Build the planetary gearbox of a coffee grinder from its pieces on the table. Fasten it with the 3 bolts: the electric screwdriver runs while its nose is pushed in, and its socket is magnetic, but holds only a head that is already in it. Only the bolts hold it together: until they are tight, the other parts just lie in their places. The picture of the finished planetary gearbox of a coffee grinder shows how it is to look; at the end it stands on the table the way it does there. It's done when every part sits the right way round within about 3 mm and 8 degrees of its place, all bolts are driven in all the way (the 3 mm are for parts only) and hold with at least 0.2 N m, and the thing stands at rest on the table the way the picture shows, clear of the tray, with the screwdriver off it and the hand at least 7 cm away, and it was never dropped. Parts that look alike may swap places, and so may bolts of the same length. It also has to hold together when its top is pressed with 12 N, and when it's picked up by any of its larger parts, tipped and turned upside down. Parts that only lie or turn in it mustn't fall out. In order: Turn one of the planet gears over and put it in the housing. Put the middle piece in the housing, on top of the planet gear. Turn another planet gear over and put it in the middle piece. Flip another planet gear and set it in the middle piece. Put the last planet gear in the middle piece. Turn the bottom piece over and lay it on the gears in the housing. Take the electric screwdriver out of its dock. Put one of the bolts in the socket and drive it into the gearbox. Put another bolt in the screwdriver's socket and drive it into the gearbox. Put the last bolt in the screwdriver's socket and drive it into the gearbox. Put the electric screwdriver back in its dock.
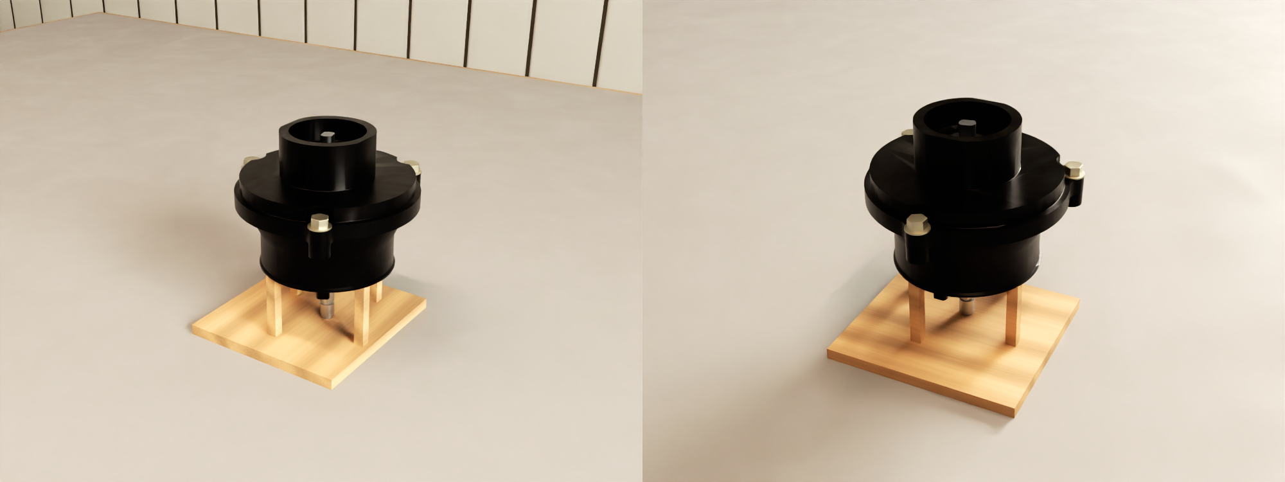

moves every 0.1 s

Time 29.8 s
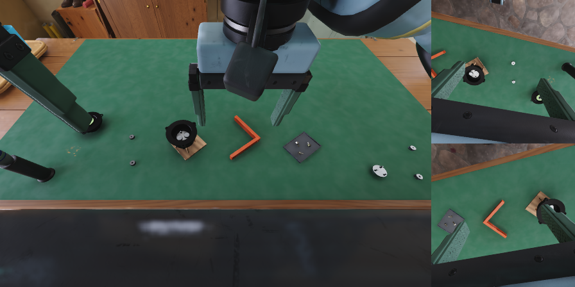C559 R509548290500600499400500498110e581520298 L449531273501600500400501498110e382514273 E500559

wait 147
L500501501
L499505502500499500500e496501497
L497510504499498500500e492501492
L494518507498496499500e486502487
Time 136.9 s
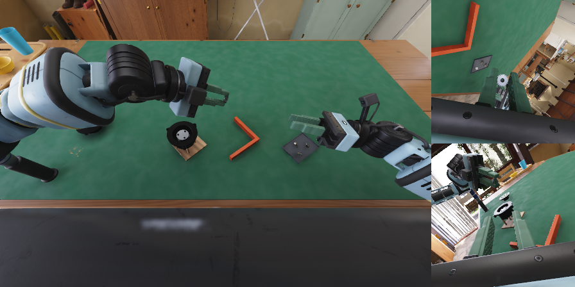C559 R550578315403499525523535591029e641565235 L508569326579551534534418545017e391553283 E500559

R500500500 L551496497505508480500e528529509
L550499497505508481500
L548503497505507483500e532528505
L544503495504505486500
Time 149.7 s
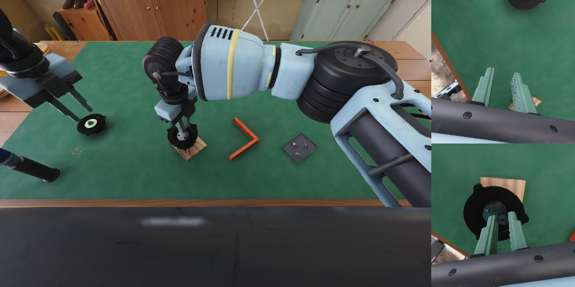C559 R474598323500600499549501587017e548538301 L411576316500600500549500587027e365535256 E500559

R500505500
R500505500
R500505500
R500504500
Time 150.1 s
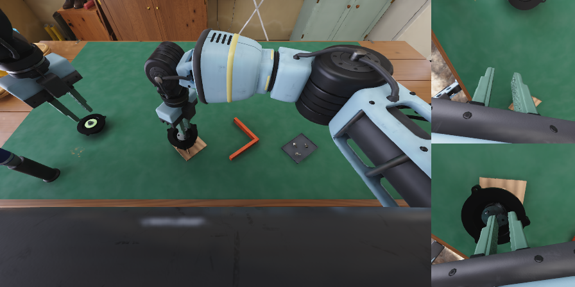C559 R474600322500600499549501587017e548539301 L411576316500600500549500587027e365535256 E500559

hold
R500501500
hold
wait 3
R500501500500500500515
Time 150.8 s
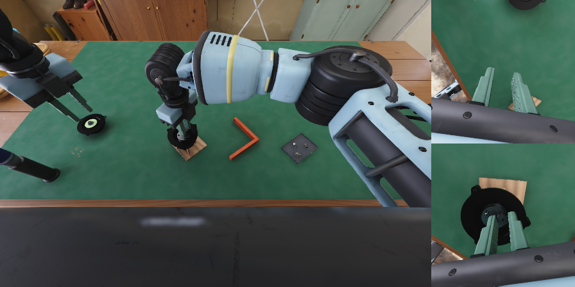C559 R474601323500600499549501587017e548540301 L411576316500600500549500587027e364535256 E500559

R500501500500500500505
hold
R500501501500500500495
hold
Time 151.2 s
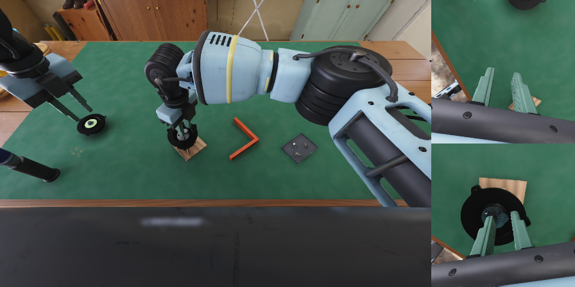C559 R474601322500600499549501587025e548540301 L411576316500600500549500587027e364535256 E500559

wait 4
R500501500500500500503
R500501500500500500503
R500501500499500501503
R500501500499500501495
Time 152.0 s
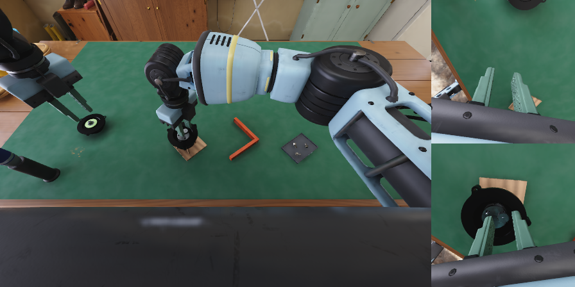C559 R474601322500600499549501587028e548540301 L411576316500600500549500587027e365535256 E500559

R500501500500500500500 L500500500
hold
hold
R500498500
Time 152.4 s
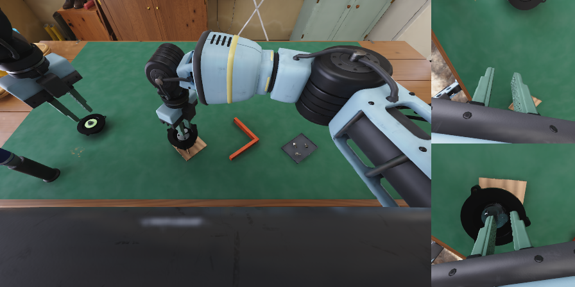C559 R475601322500600499549501587023e548540301 L411576316500600500549500587027e364535256 E500559

R500494499
R500488499
R500484500
R499485500
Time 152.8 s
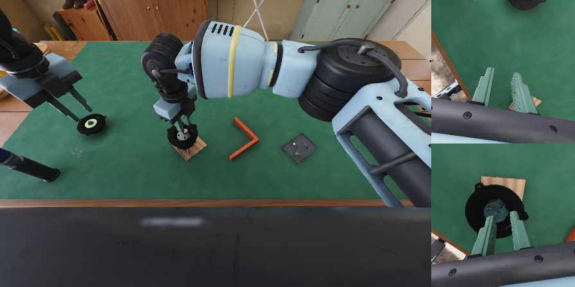C559 R474595322500600499549501587023e548537301 L411576316500600500549500587027e364535256 E500559

R499489500
R500494500
hold
R500500500
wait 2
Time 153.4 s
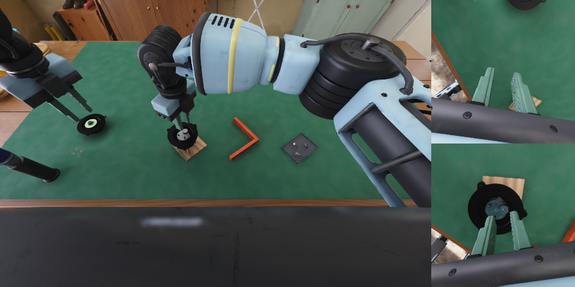C559 R474593322500600499549501587023e548536301 L411576316500600500549500587027e364535256 E500559

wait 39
E495498
E479491
E462484
E458482
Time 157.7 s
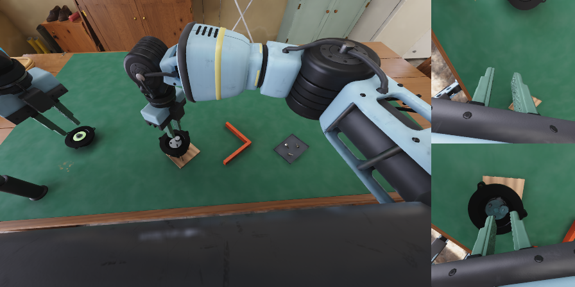C557 R466594318500600499540501591023e541536304 L403577306500600500540500592027e363535242 E494557

E470487
hold
hold
hold
hold
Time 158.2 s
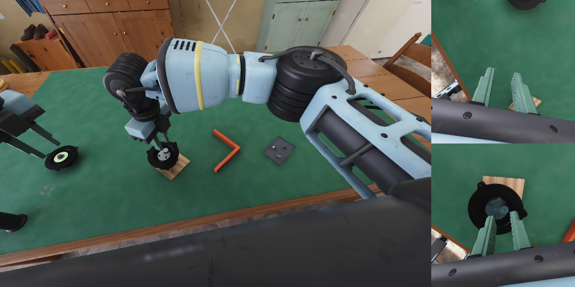C555 R459595315500600499533501594023e536537307 L398577298500600500533500594027e362536230 E490555

hold
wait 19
R504500500500501500500
R509501500500503500500
R518501501500506499500
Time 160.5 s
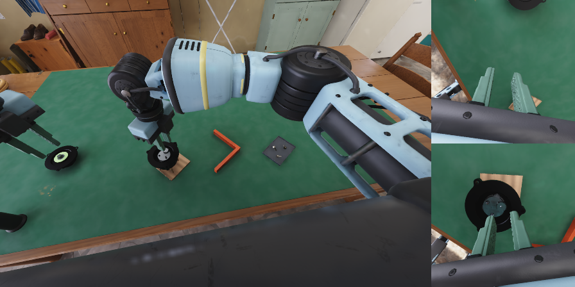C555 R462595315500600499536501593023e538537307 L398577298500600500533500594027e362536230 E490555

R526502501501509499500
R534503501501511499500
R541504500501514499500
R545505499501515499500
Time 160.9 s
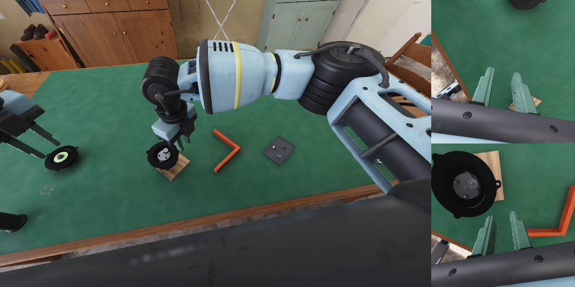C555 R478596315501600501553498585023e551537311 L398577298500600500533500594027e362536230 E490555

R546505498501515499500
R546505498501515498500
R546505499501515498500
R546504499502515499500
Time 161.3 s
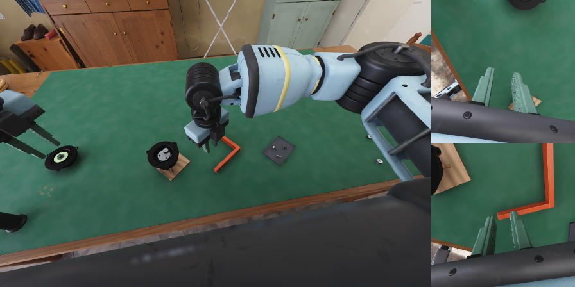C555 R498598315504600503571496570023e571537312 L398577298500600500533500594027e362536230 E490555

R546503498502515499508e542496494
R546503498502515499500
R546503498501515499500
R546504498501515499500
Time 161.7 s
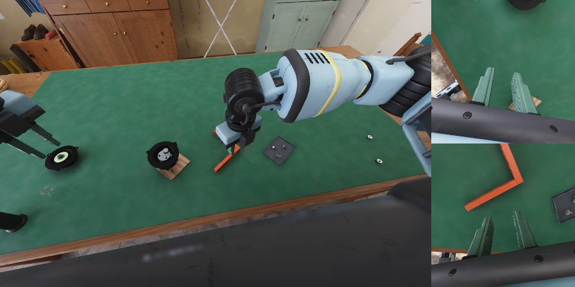C555 R519600315505600505585493552031e590537309 L398577298500600500533500594027e362536230 E490555

R546506499502515499500
R546506500502516499500
R545506501502515499500e538499480
R546505500502515499500
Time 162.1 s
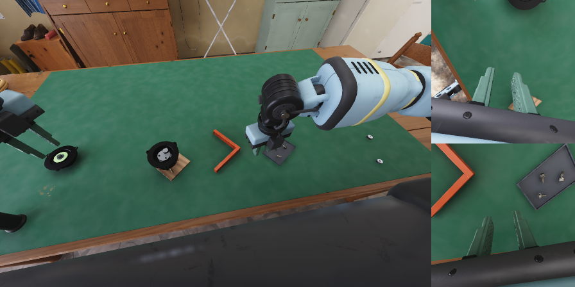C555 R539602315508599507595491530031e608537301 L398577298500600500533500594027e362536230 E490555

R546504500503515499500
R547505500503515499500
R546507499503515499500
R546507498503515500500e532501467
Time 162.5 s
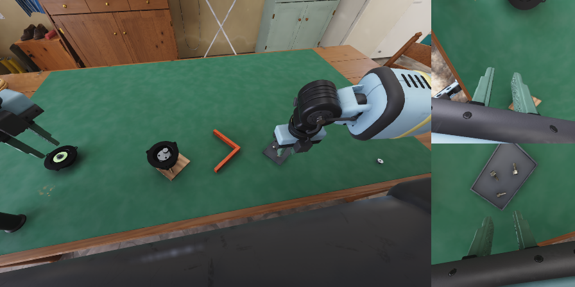C555 R559604315510599509599489507031e624538288 L398576297500600500533500594027e362536230 E490555

R546506497503515500500 Le500499500
R546504498503515500500
R545504499503515500500
R545507498502515500500
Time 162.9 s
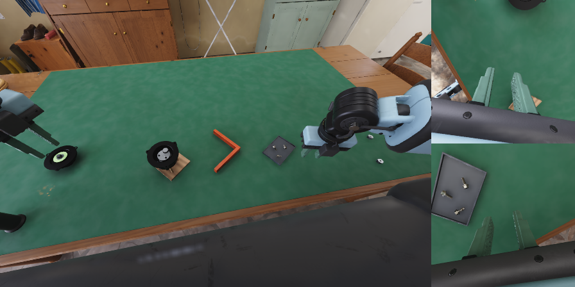C555 R580607314512599511598490483031e637538272 L398577297500600500533500594027e362535230 E490555

R543505499503515500500
R545504500504515500500
R546502500504515500500
R547502500503515500500
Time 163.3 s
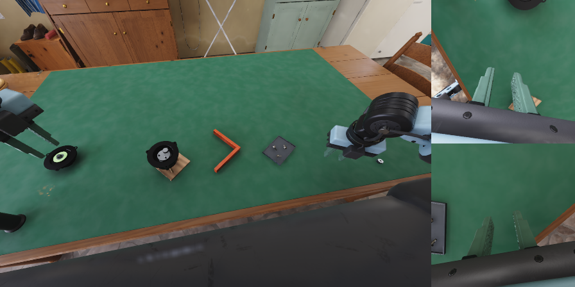C555 R600608314514598513592492461031e645539255 L398576297500600500533500594027e362535230 E490555

R547503500503514500500
R547505500504515500500
R546507499504515500500
R545506498504515500500
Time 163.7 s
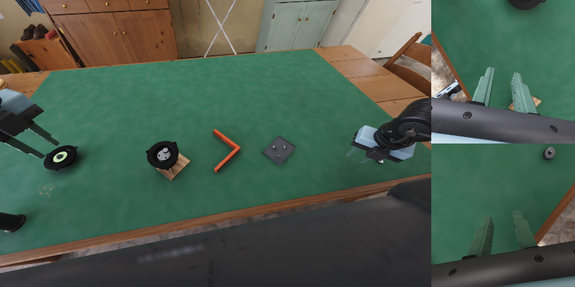C555 R620611315516598515580495441031e648539242 L398576297500600500533500594027e362535230 E490555

R544504498504514501500
R540503499504513501500
R534504499503511500500
R525503499502508500500
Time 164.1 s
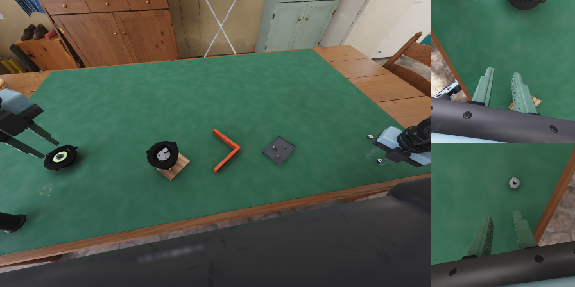C555 R637612314518597516568500427031e649538235 L398576297500600500533500594027e362535230 E490555

R516501500502505500500
R508500501501503500500
hold
hold
hold
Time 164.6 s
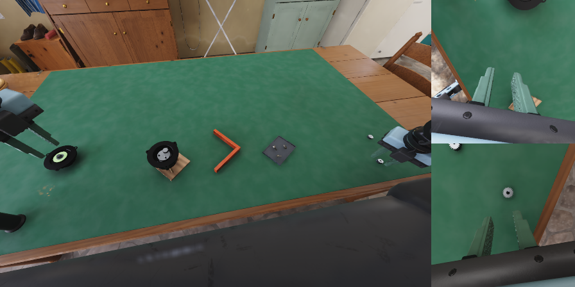C555 R640612314519597517565501424031e649538233 L398576297500600500533500594027e362535230 E490555

hold
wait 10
R502501500501500499500
R507503502503500497500
R513505504505500494500e500503497
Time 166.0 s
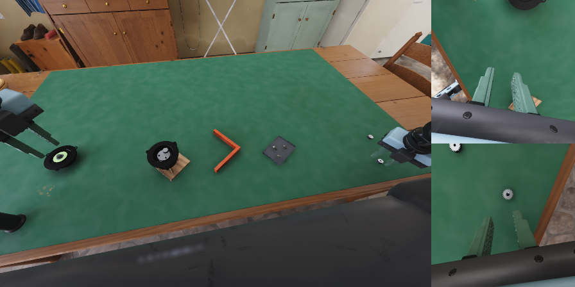C555 R641613315521596519565501424031e649538233 L398576297500600500533500594027e362535230 E490555

R519508507509500490500
R522510509510500488500
R518510507508500490500
R511510504506500493500
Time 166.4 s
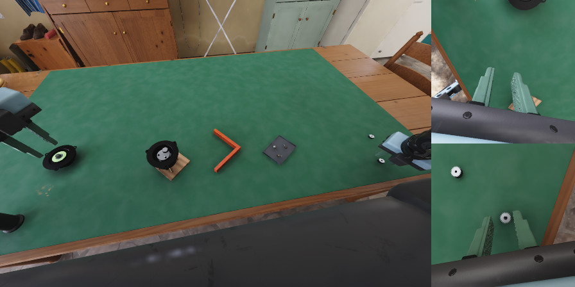C555 R649616318534589530565501424031e649538232 L398575297500600500533500595027e362535230 E490555

R505508502
R501506501
R500505500
R500504500
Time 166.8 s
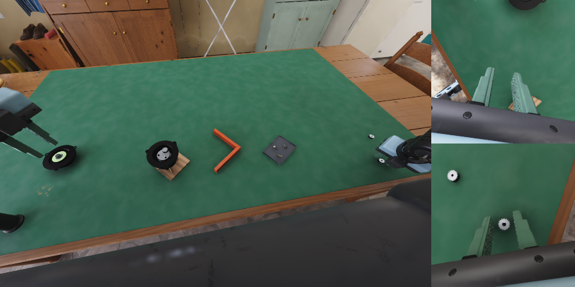C555 R651619318537587533565501424031e649538233 L398576297500600500533500594027e362535230 E490555

hold
R499501500
hold
hold
